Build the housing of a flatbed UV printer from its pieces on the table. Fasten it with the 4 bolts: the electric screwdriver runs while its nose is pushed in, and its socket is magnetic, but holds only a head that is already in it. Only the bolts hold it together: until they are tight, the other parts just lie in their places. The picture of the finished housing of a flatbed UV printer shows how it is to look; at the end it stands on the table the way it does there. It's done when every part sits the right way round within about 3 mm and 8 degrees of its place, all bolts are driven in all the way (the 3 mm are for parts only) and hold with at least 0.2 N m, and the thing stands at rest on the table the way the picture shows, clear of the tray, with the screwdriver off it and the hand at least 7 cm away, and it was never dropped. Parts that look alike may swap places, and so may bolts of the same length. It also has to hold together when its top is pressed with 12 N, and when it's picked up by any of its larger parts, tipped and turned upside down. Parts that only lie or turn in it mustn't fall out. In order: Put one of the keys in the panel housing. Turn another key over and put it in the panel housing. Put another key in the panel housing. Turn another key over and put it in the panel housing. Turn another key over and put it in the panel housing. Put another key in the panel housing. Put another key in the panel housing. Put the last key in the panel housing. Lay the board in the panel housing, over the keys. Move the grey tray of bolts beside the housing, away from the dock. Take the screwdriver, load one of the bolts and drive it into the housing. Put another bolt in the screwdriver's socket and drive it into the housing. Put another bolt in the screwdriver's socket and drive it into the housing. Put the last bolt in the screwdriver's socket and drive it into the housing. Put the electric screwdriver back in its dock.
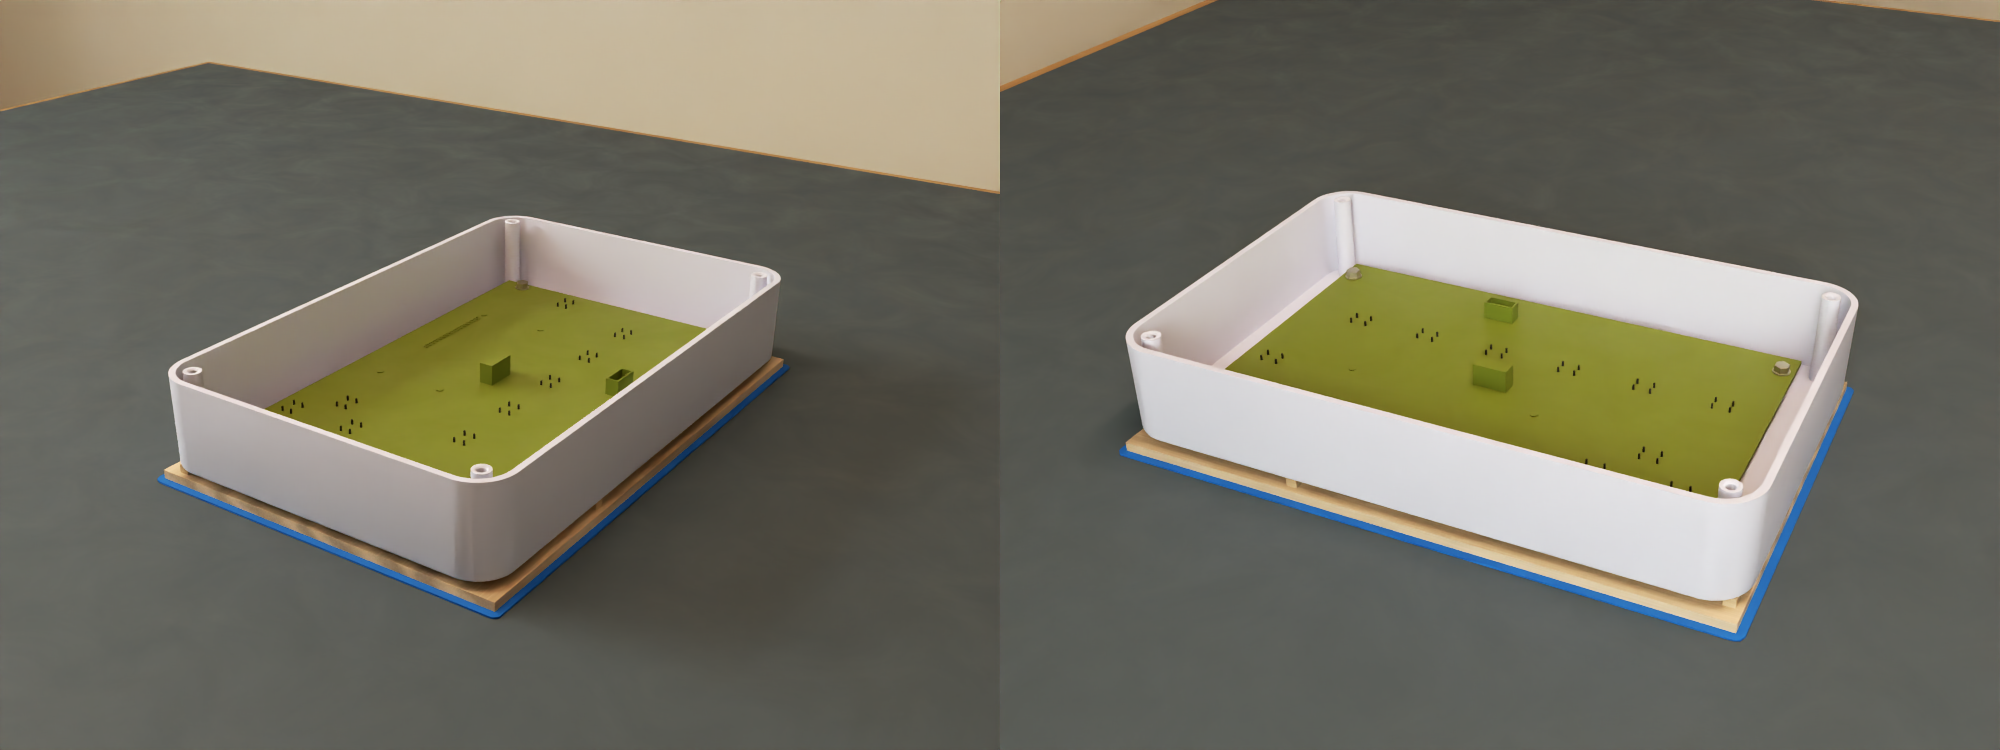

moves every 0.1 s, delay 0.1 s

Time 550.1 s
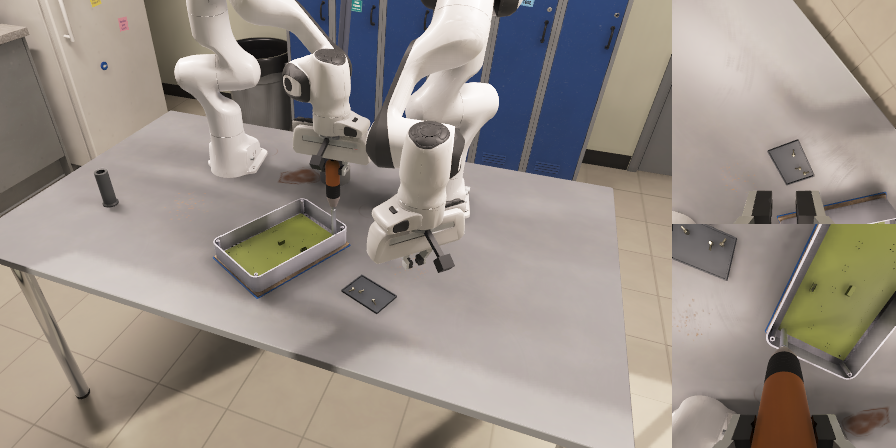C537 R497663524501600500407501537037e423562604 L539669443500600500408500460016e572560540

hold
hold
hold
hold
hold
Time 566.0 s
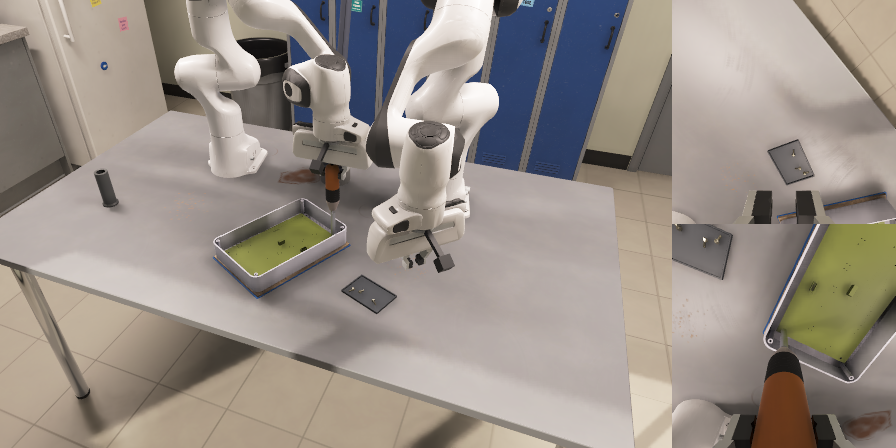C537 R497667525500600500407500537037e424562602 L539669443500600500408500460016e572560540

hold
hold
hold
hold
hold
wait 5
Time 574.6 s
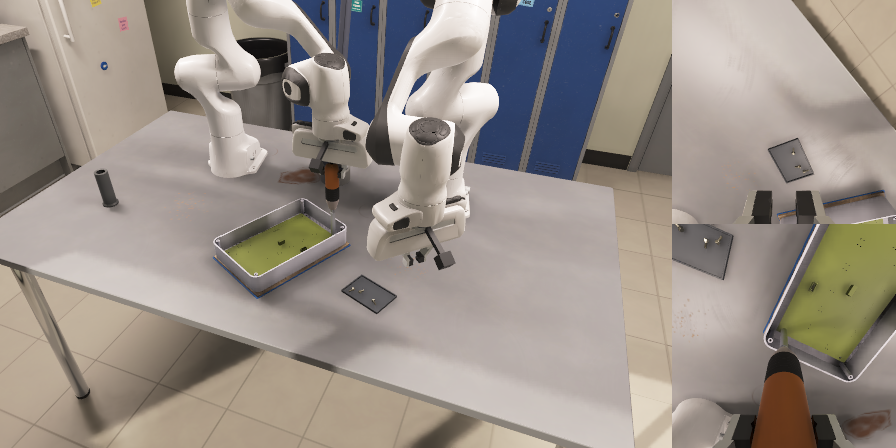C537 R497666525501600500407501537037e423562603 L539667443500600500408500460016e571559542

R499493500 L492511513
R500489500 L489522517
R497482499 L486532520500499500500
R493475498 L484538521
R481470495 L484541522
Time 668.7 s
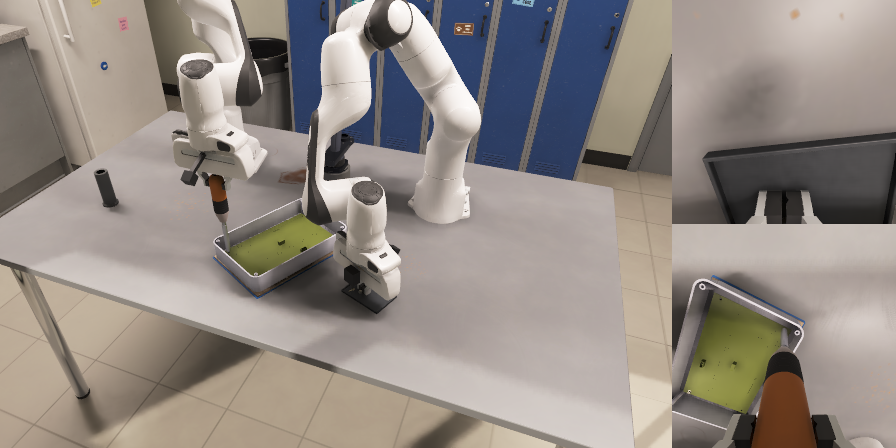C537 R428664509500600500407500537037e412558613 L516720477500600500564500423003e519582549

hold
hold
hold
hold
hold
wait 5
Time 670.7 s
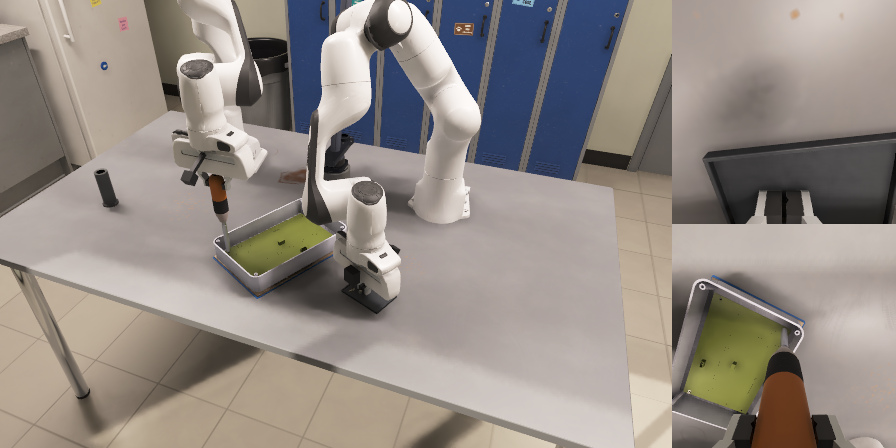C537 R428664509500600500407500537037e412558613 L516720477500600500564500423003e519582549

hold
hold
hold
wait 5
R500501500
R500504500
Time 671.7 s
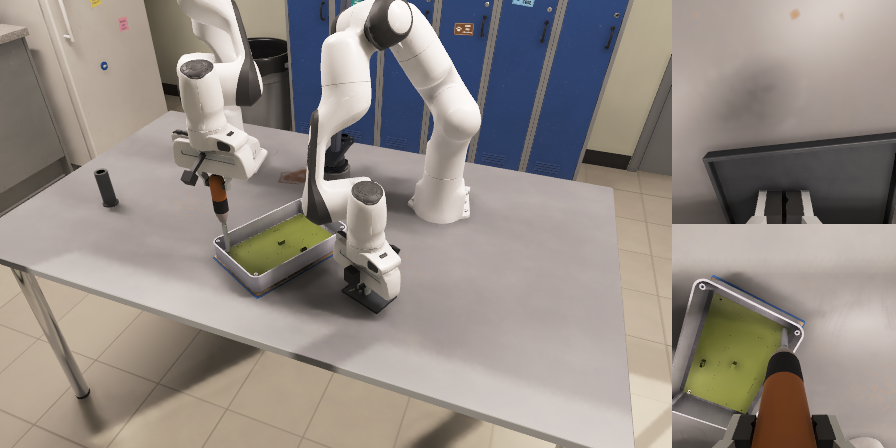C537 R428664509500600500407500537037e412558613 L516720477500600500564500423003e519582549

R500505500
R500506500
R500508501
R500508501
R500508500
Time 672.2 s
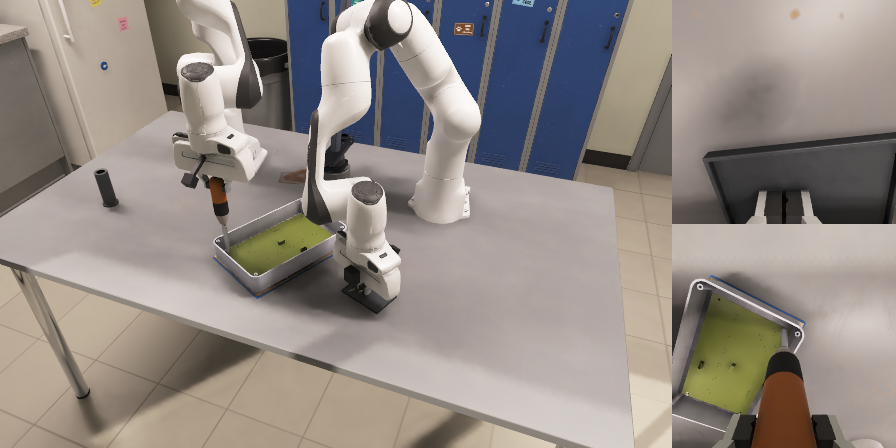C537 R428666508500600500407500537037e412558612 L516720477500600500564500423003e519582549

hold
R500509501
hold
hold
R500509502
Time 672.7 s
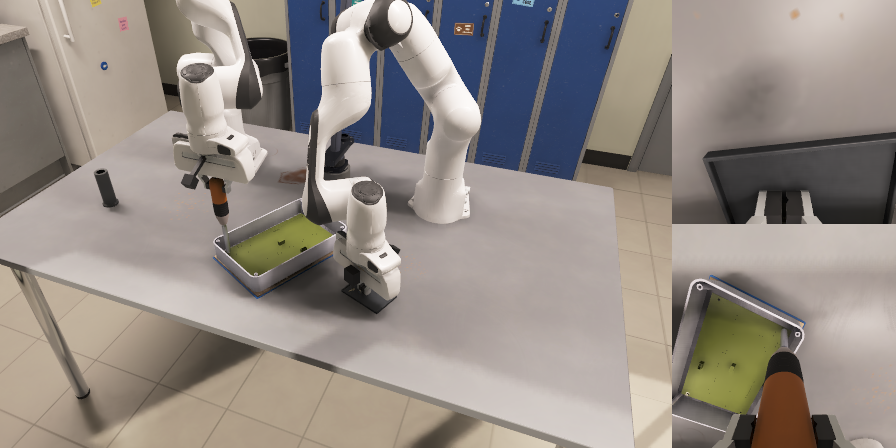C537 R428666508500600501407500537037e412558611 L516720477500600500564500423003e519582549

hold
hold
hold
hold
R500509501
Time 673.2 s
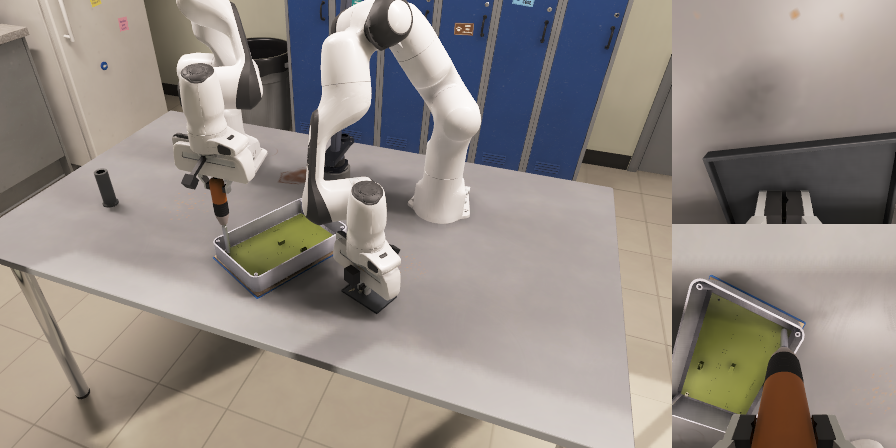C537 R428666508500600501407500537037e412558612 L516720477500600500564500423003e519582549

R500509502
hold
hold
R500509501
hold
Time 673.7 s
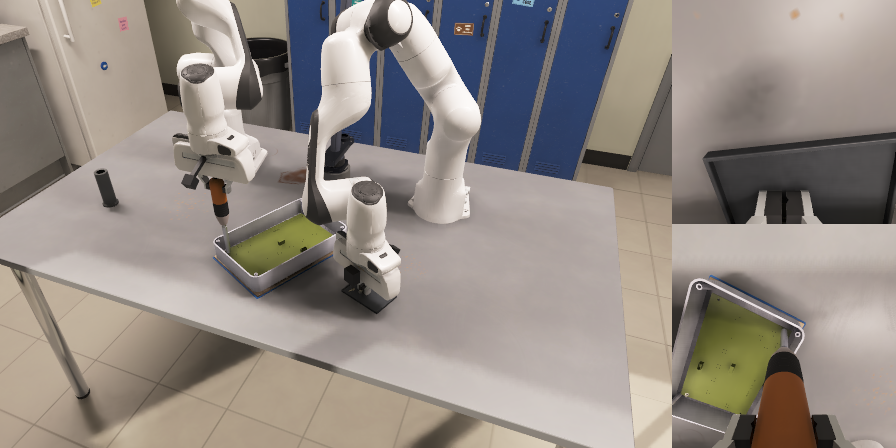C537 R428666508500600500407500537037e412558612 L516720477500600500564500423003e519582549

hold
hold
hold
hold
hold
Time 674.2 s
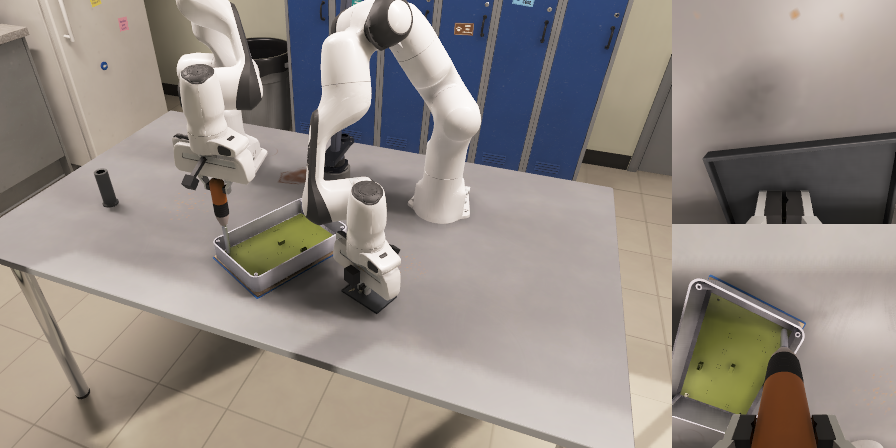C537 R428666508500600501407500537037e412558611 L516720477500600500564500423003e519582549

hold
R500509501
hold
hold
hold
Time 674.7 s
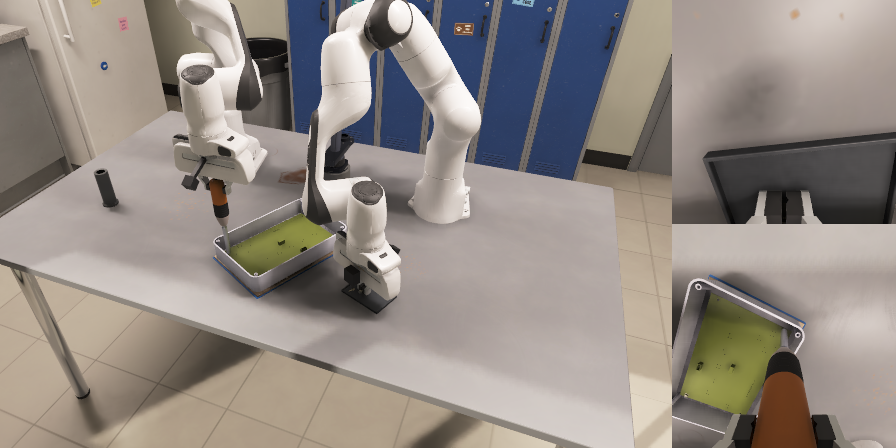C537 R428667508500600501407500537037e412558611 L516720477500600500564500423003e519582549

hold
hold
hold
hold
hold
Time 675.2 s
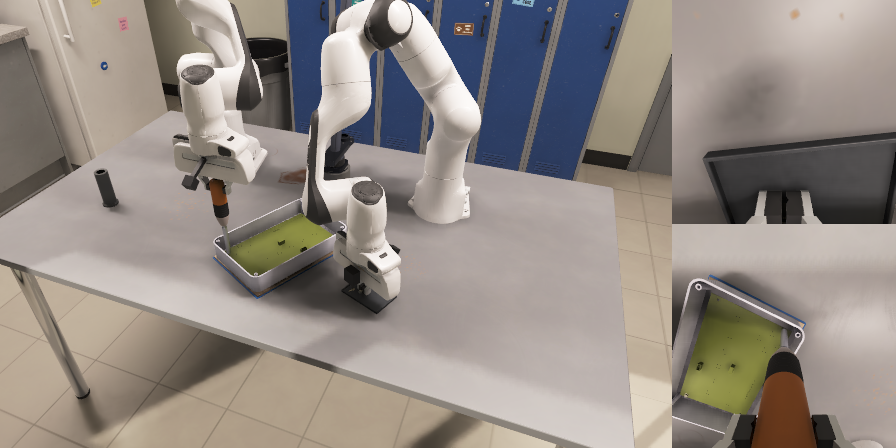C537 R428667508500600501407500537037e412558611 L516720477500600500564500423003e519582549

hold
hold
hold
hold
hold
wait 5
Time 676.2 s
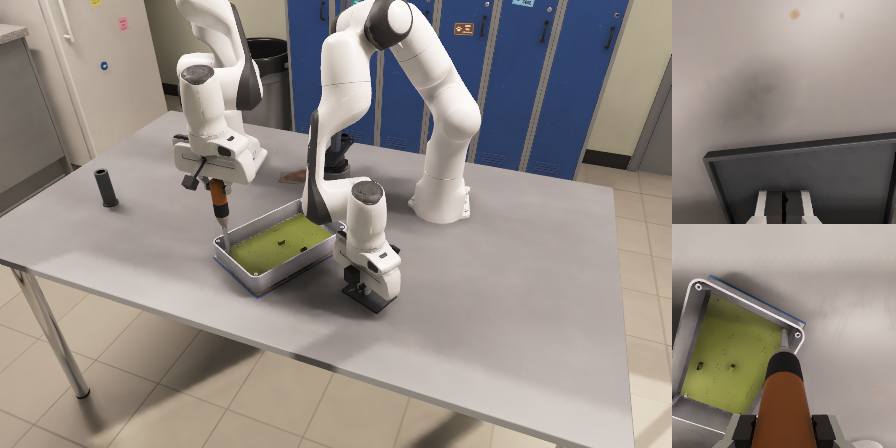C537 R428667508500600501407500537037e412558611 L516720477500600500564500423003e519582549

hold
hold
hold
hold
hold
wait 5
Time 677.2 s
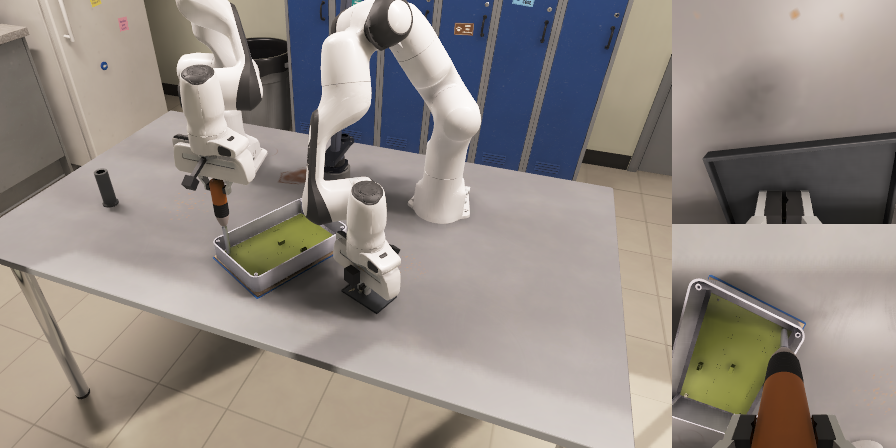C537 R428667508500600501407500537037e412558611 L516720477500600500564500423003e519582549

hold
hold
hold
hold
hold
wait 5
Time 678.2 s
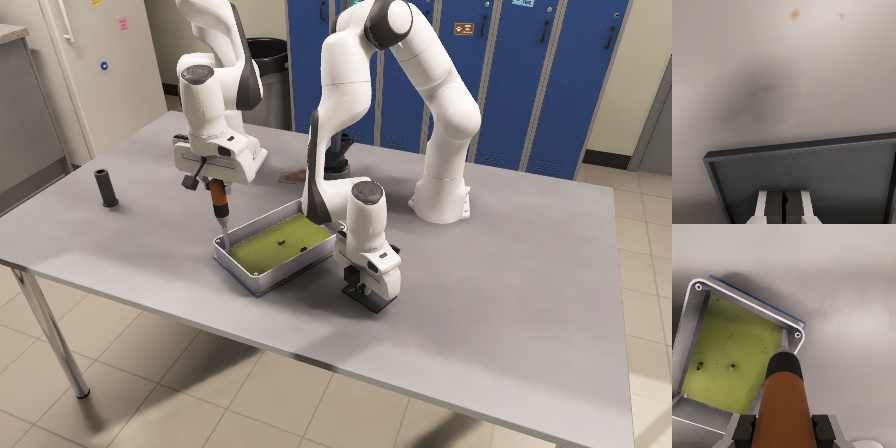C537 R428667508500600501407500537037e412558611 L516720477500600500564500423003e519582549

hold
hold
hold
hold
hold
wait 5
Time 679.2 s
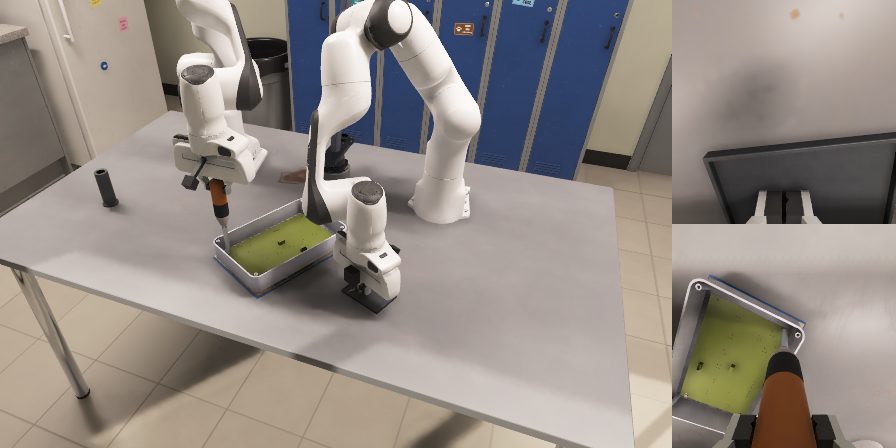C537 R428667508500600501407500537037e412558611 L516720477500600500564500423003e519582549

hold
hold
hold
hold
hold
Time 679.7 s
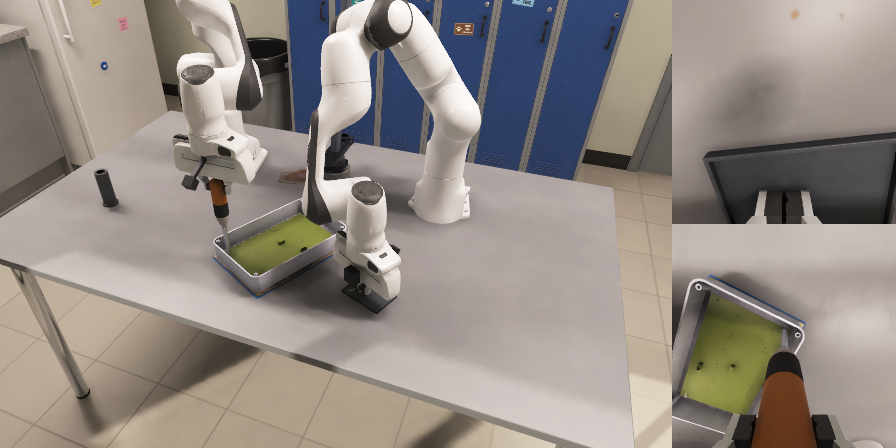C537 R428667508500600501407500537037e412558611 L516720477500600500564500423003e519582549

hold
R500507502 L500496501500500501500
R500505501 L499486501
R500502501 L498477502499502504500
R500499501 L498477504499505510500e528476500
R500496501 L499480505499507515500
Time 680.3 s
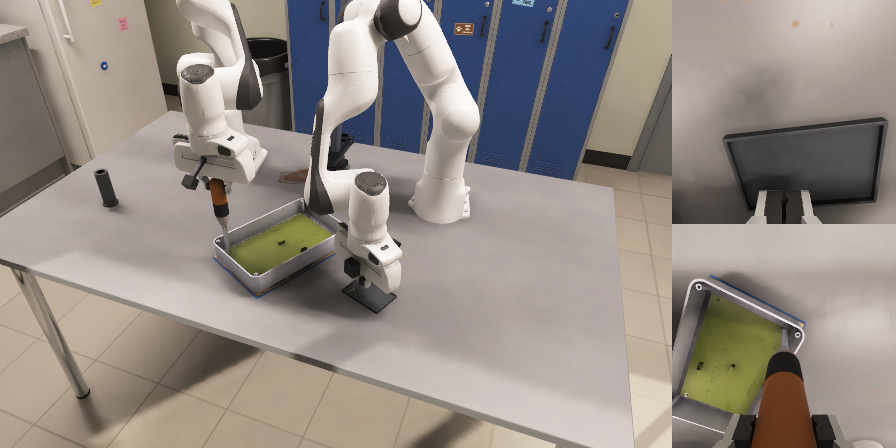C537 R428666508500600500407500537037e412558611 L516714478496600499562502422003e524577550

R500495501 L499483506498507517500
R500492501 L498484507498507517500
R500487500 L498485507497508517500
R503481499 L498485507497508517500
R509473498 L498485507497507517500
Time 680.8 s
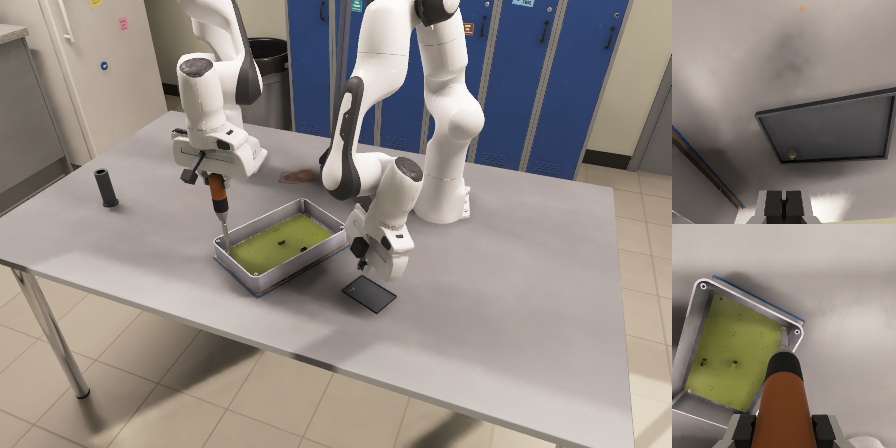C537 R428662509500600500407500537037e412558614 L515705481465594497547515413003e541566546

R519466497 L498485507496507517500
R531463494 L498486507496507517500
R539464492 L497486507495507517500
R543466491 L497486508495507517500
R545469491 L497486508494506517500
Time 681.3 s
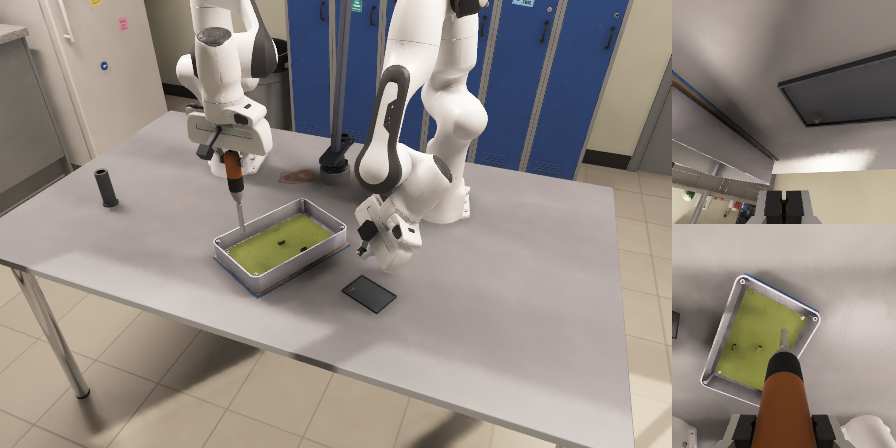C537 R442645506500600500407500537037e415557617 L513697485438578495530518406003e556561546

R545472492 L498487508494506517500
R546473492 L497487508494506517500
R548474491 L496486507493505517500
R549476491 L496486507493504517500
R549477491 L496487507493504517500
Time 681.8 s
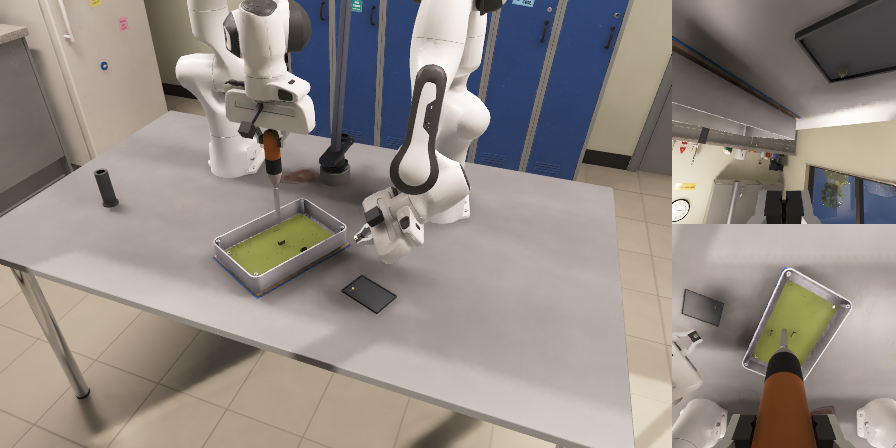C537 R466631502500600501407500537037e417559610 L512690489417556494516512402003e566559546

R549479491 L495488508492504518500
R552482490 L494488507492504518500
R553487489 L492490506493503516500
R551493487 L488493505495502511500
R544499487 L488496503497501507500
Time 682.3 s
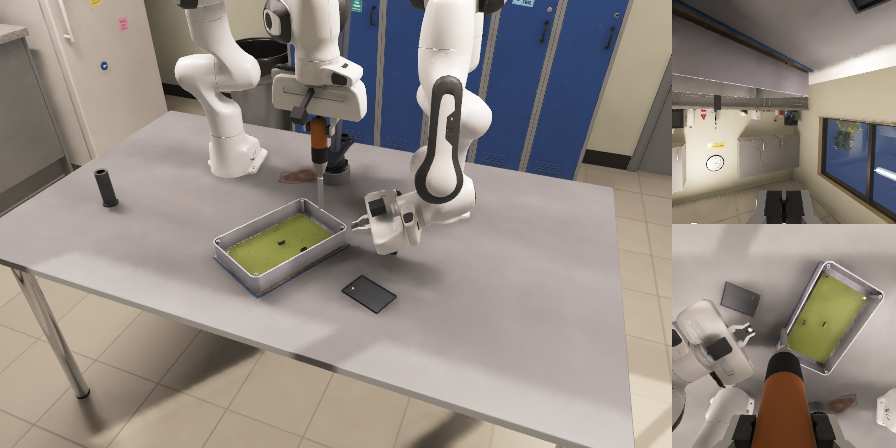C537 R493622496500600501407500537037e422565595 L508684492404529493507501400003e565559544

R532504489 L493498501
R519506493
R508503497
hold
hold
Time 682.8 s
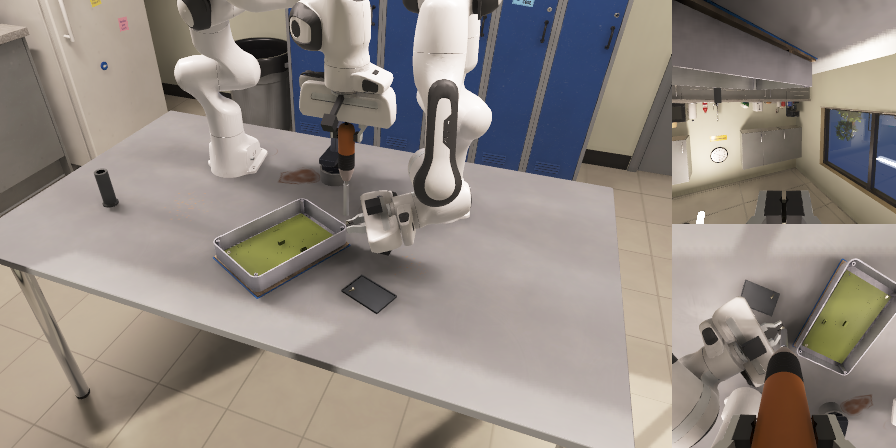C537 R505624492500600501407500537037e428573584 L505683493403524493507500400003e562560543

hold
hold
R500499500
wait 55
R500501500
R502505501
R503509502
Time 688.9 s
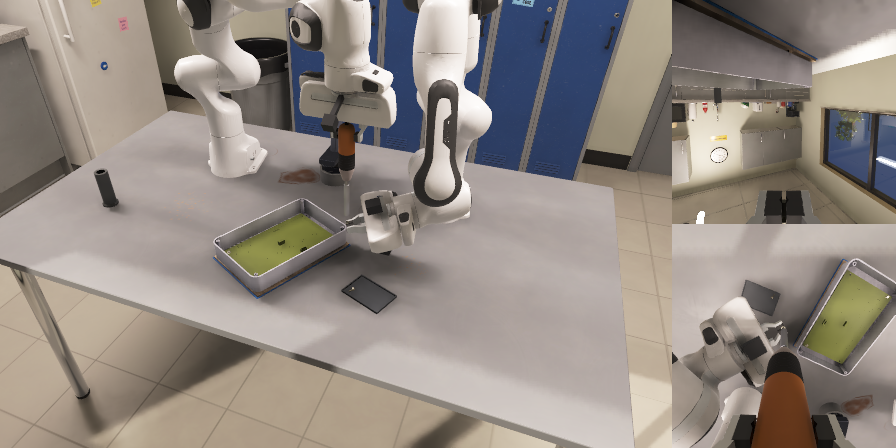C537 R505624493500600500407500537037e428573585 L505683493403524493507500400003e562560543

R502509502
R500507501
R499504500
R499504500
R500504500
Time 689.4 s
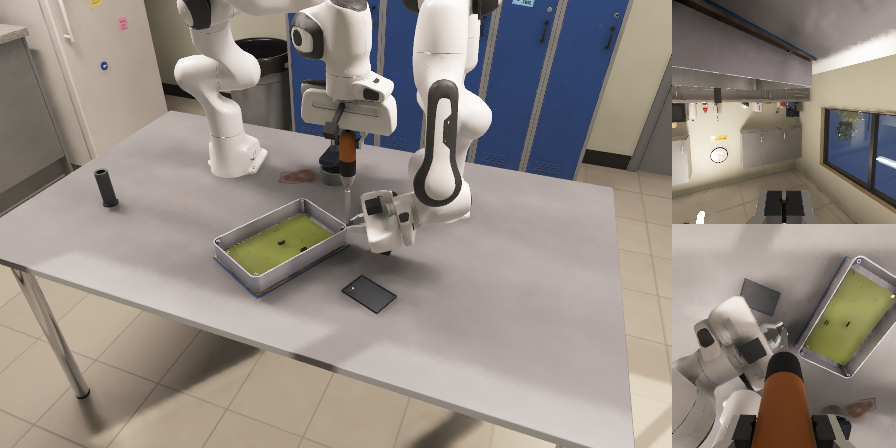C537 R506629493500600500407500537037e428573585 L505683493403524493507500400003e562560543

R500503500
R500503500
R499503500
R500503500
R500503500 L500498500
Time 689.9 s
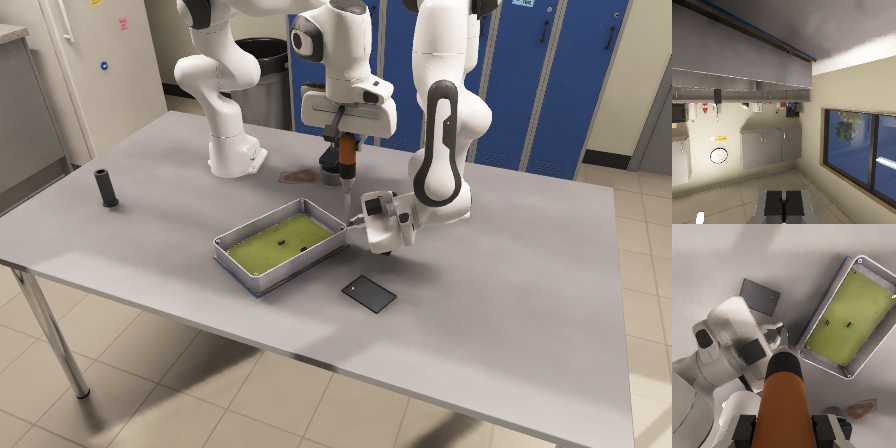C537 R506630493501600500407500537037e428573585 L506683493403525493507500400003e562560543

hold
R500503500
R500504500
hold
hold
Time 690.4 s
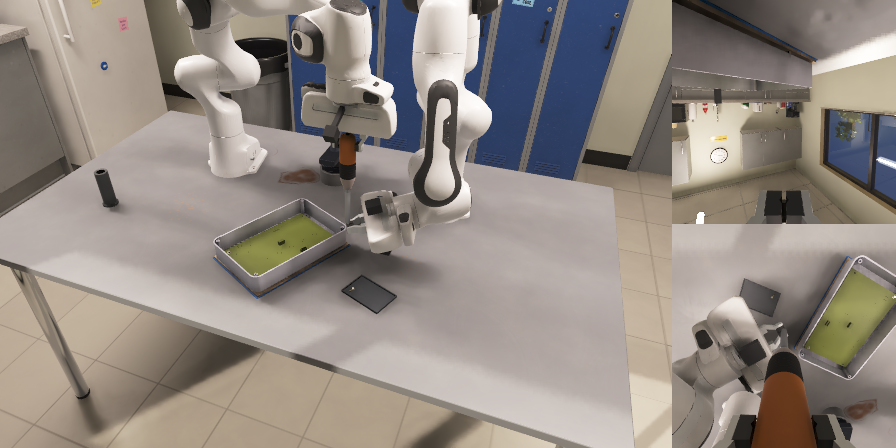C537 R506630493500600500407500537037e428573585 L506683493403525494507500400003e562560543

R499503500
R499503500
hold
R500503500
R500502500
R500501500
R499500500
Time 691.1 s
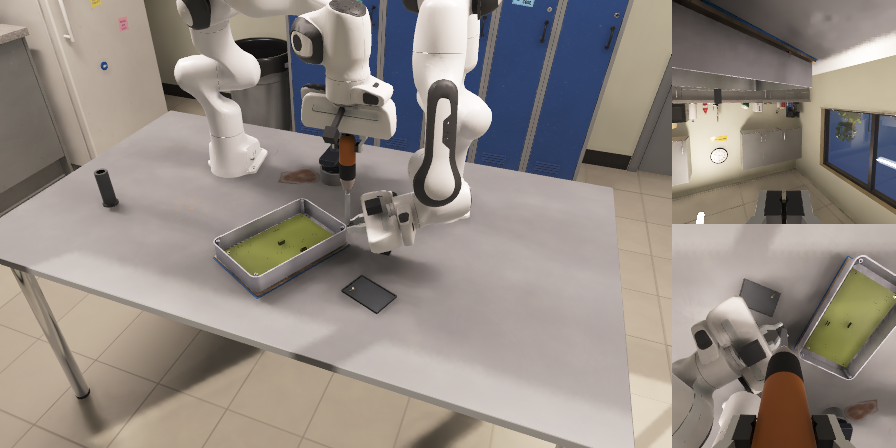C537 R506631493501600500407500537037e428573585 L505683493403525494507500400003e562560543

hold
hold
R500501500
hold
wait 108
L500499500500500500514
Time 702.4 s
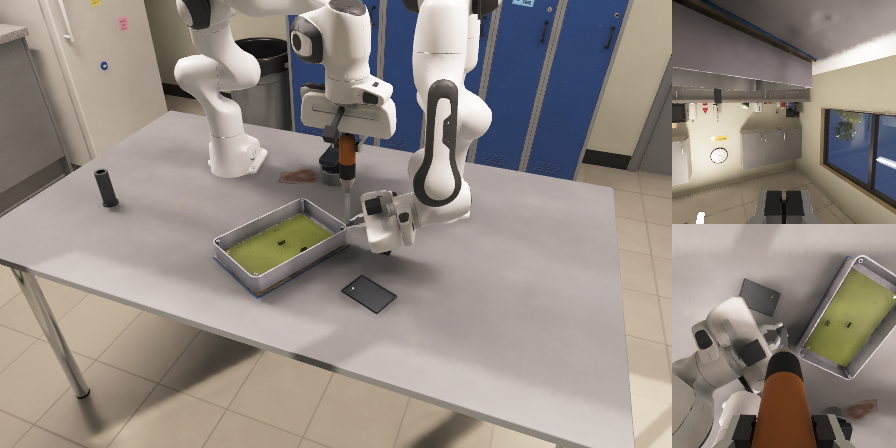C537 R506630493501600500407500537037e428573585 L505683493403525494507500400003e562560543

hold
hold
hold
hold
R499490500 L508499501
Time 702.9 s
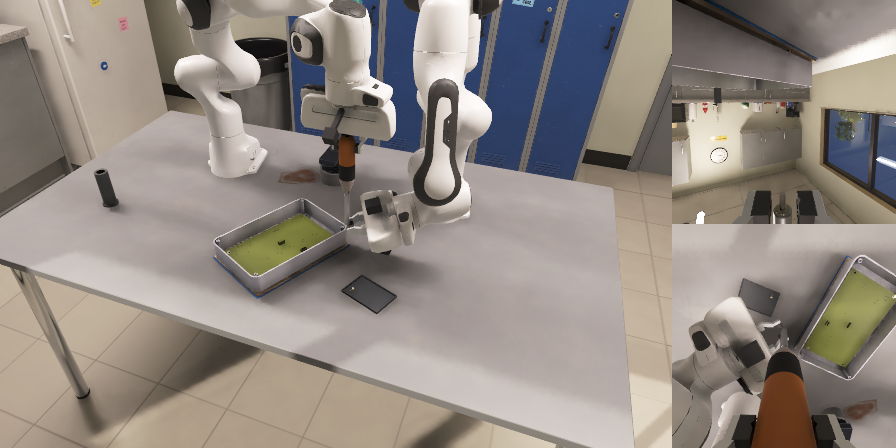C537 R506631493500600501407500537037e428573584 L505683493403525493507500400017e562560543

R497483500 L516497502
R488482498 L517497500496503496500
R476490496 L511500499492506491500
R464499493 L505503497489507488500
R458505493 L502504497488508487500
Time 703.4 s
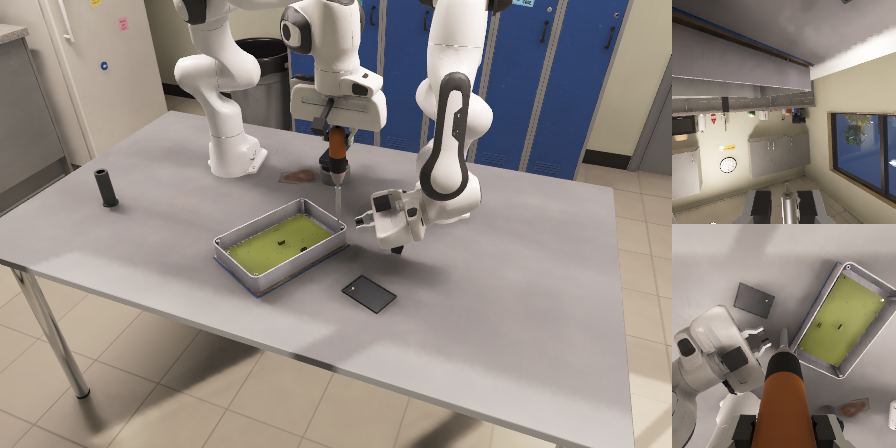C537 R498626492500600500407500537037e426571587 L512682493405532496501492400017e570559545

R454510492 L501504497488509487500
R453513490 L501504497488510487500
R454516490 L501505497489511488500
R455518492 L500505497489511489500
R456519493 L500505497489511489500
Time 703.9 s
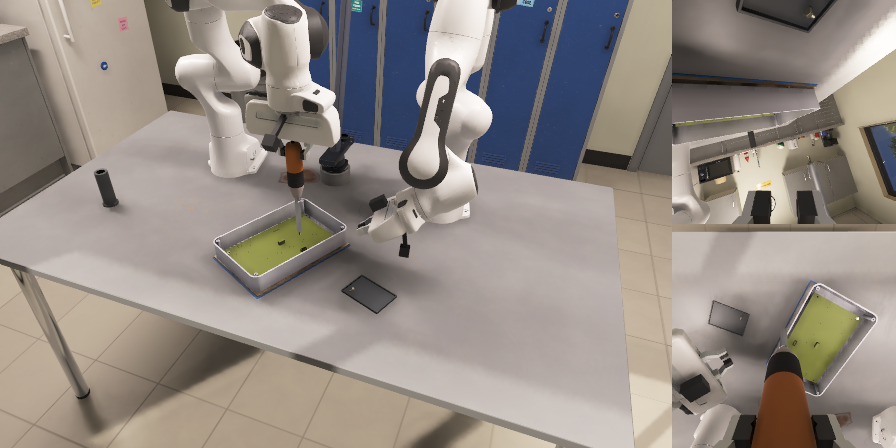C537 R475633487501600500407501537037e419566592 L512685491414552504480473406017e574558548

R455520493 L499505497488511489500
R457524493 L499506497489512490500
R462528493 L499506496489513490500
R473533494 L499506496489513490500
R485533496 L499506496490513491500
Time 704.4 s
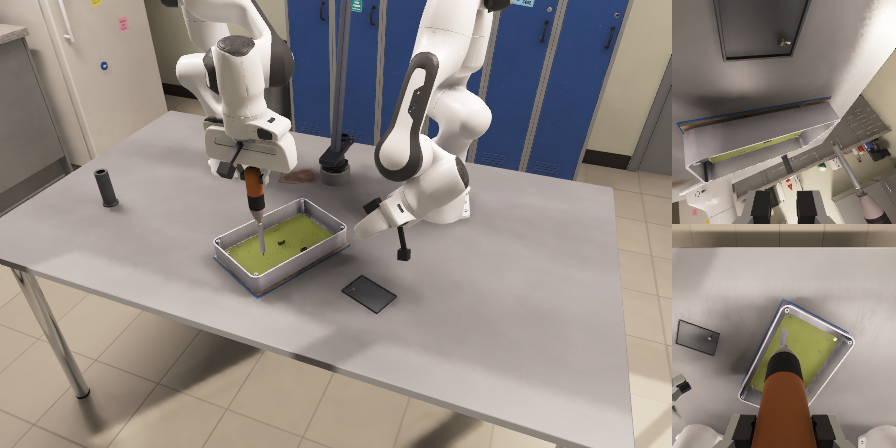C537 R453646483501600500407501537037e413565593 L512688490427568509453461421017e571558548

R494528499e494505490 L499506495490514492500
R498520500 L498506495490515492500
R500510500 L498506496491515492500
R501503500 L499506496491515492500
L499507496491515493500
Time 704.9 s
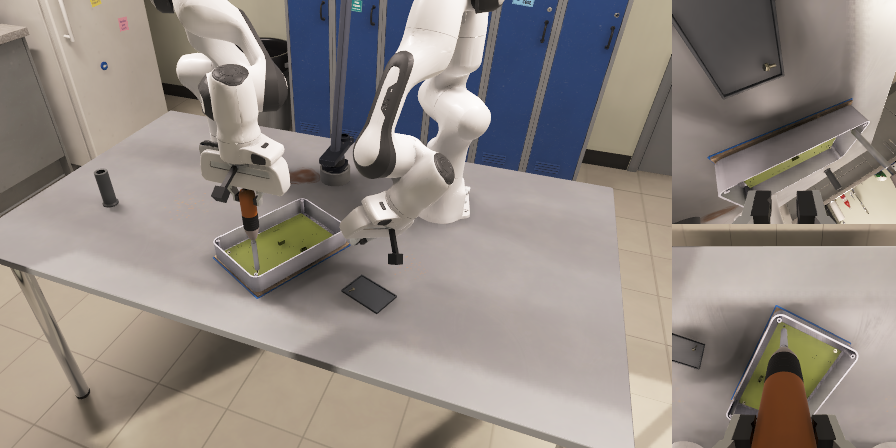C537 R450658483500600500407500537037e411567589 L512691487441580514429458444017e566559547

L499507496491515494500
L498506496491515494500
L498506496491516494500
L498507496492516494500
L498507496492516494500e484504500
